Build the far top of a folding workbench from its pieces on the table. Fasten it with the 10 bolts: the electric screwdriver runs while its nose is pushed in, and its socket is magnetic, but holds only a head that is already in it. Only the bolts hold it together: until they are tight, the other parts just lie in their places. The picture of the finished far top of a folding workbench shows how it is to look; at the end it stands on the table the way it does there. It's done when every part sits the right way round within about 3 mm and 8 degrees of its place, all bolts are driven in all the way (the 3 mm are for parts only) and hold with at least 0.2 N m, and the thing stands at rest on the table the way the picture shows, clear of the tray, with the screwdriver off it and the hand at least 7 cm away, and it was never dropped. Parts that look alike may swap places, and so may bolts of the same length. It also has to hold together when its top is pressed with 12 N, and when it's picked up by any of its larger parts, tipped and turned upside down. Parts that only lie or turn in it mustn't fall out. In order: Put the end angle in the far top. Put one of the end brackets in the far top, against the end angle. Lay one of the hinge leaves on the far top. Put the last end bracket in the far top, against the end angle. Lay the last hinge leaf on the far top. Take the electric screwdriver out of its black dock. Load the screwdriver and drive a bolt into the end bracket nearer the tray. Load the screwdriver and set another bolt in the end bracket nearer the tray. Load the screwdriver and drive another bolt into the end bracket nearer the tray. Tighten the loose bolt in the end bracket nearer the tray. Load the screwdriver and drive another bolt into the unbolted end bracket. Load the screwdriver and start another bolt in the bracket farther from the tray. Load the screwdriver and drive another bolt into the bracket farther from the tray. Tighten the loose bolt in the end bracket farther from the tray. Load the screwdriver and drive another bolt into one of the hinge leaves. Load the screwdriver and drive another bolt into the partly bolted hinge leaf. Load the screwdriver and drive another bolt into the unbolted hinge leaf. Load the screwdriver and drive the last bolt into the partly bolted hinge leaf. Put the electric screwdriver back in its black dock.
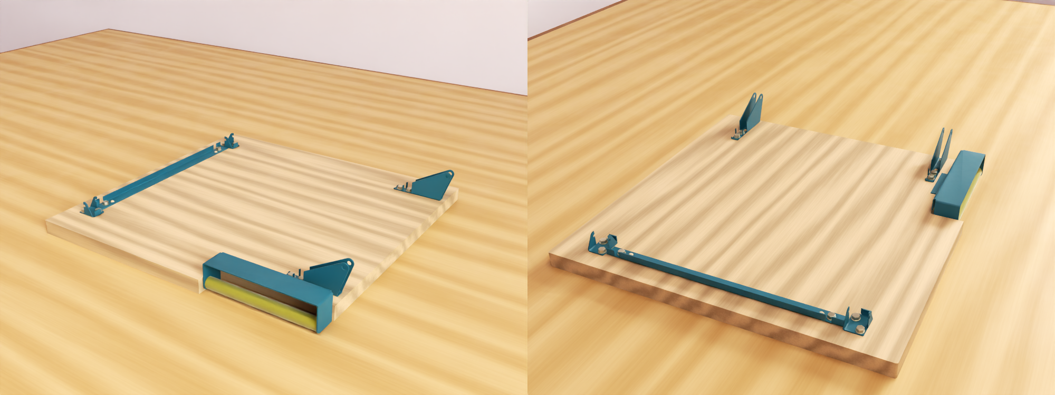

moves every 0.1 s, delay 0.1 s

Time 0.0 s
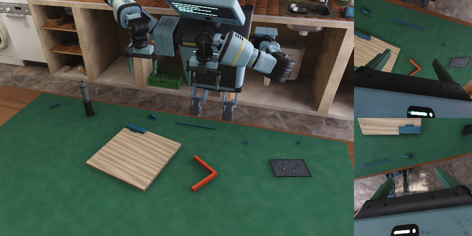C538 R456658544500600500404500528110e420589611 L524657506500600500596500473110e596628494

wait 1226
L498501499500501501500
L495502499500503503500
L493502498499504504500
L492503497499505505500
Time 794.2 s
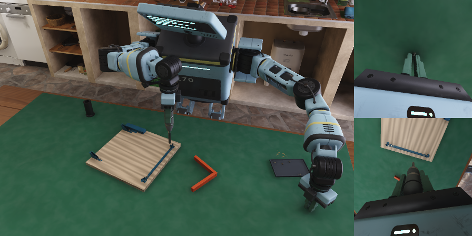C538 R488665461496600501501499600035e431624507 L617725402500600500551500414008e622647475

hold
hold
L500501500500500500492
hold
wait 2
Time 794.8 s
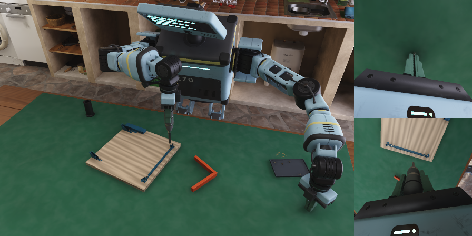C538 R488665461496600501501499600035e431624507 L617725402500600500551500414002e622647475

L500499500
L500495500
L500488500
L500483501
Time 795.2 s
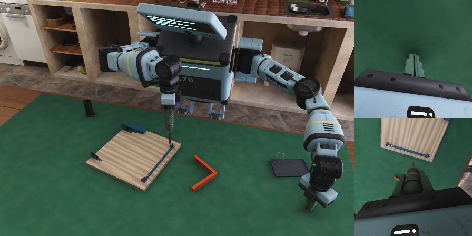C538 R488665461496600501501499600035e431624507 L617723402500600500551500414002e623646475

L500483501
L501488500
L501493499
L500497500
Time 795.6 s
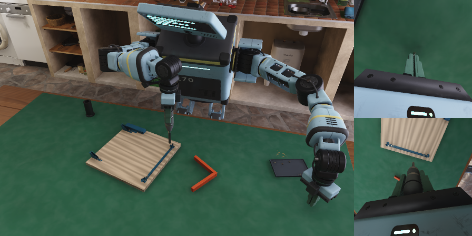C538 R488665461496600501501499600035e431624507 L617717402500600500551500414002e624643476

hold
hold
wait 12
L500498500
R500499499 L500493499
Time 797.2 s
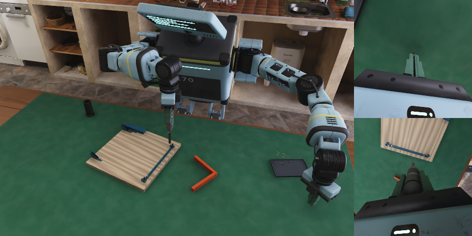C538 R488665461496600501501499600035e431624507 L617716402500600500551500414002e624643476

R500498498500499500500 L498489500500502501500
R500498498 L494487502500506502500
L488489506501512504500
L481494510501519506500
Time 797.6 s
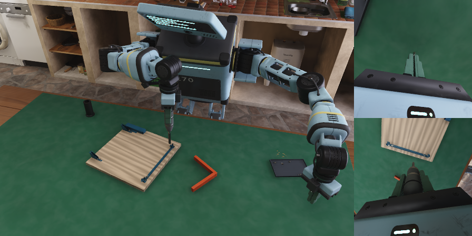C538 R488665460496600501500499600035e431624507 L616712402499600500547500412002e625641477

L474498513501526509500
L468498516500531512500
L464498517499533513500
L462498517497533513500
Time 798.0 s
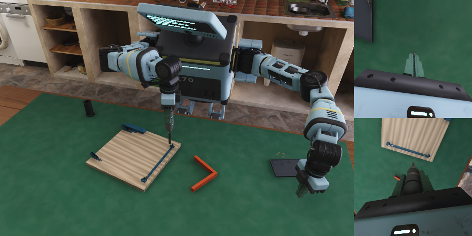C538 R488665460496600501500499600035e431624507 L605711407487599504511505401002e628641479

L463499517496533514500e505502504
L463498517494533515500
L464498517492532515500
L464499517491532515500
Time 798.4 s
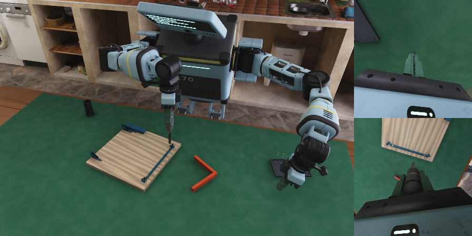C538 R488664460496600500500500600035e431623507 L588710415469595509460495409002e631642481

R500498500 L464498518490532515500
L464498519489531516500
L464498520487530517500
L465497520486529517500
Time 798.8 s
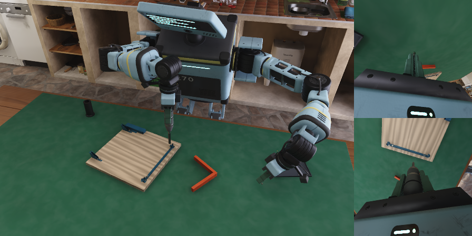C538 R488664460496600501501499600035e431623507 L572709423453587513426470440002e633646482

L464497520484528517500
L464498519483527517500e500508500
L464498518482526518500
L464497517481525518500
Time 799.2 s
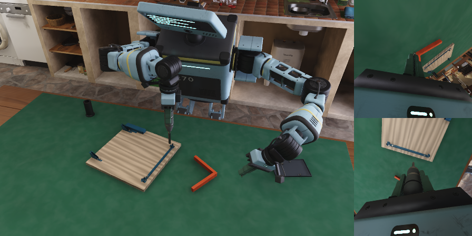C538 R488664460496600501501499600035e431623507 L554708432437576518422438492002e633652483

L465498518480524518500
L466498517479523519500
L466498516477522520500
L465498516476521520500
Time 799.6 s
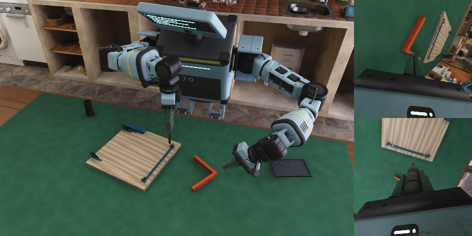C538 R488664460496600501501499600035e431623507 L540707439426564521444425534002e632657482

L465498517476519519500
L466496518475518519500
L467495518474517520500e491519499
L467496517474515521500
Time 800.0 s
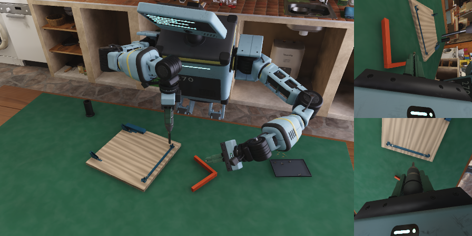C538 R488664460496600501501499600035e431623507 L524706446416549524482434573002e629666482

L466496517473514521500
L466497517472512520500
L465497515474510519500
L464499514478508517500
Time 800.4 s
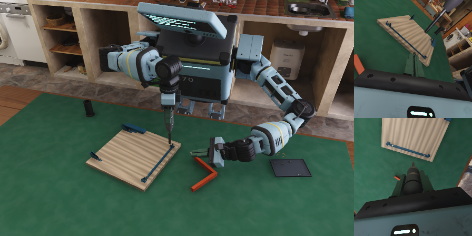C538 R488664460496600501501499600035e431623507 L509704454409532526516470594002e623677482

L467501513484505512500
L472503511491502506500e482510496
L480503507
L488502503
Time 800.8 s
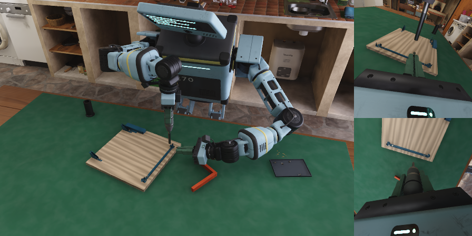C538 R488664460496600501501499600035e431623507 L495705459406522527527498596002e614686481

L494501501
hold
hold
hold
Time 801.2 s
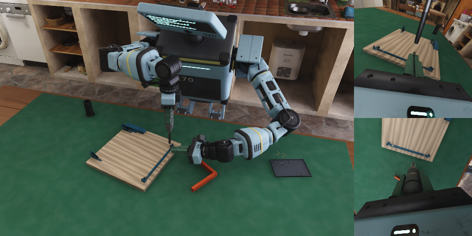C538 R488664460496600501500499600035e431623507 L491705460406522527527498596002e611686480

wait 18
R501500500
R501501500
R502503500500499500500
R503505500
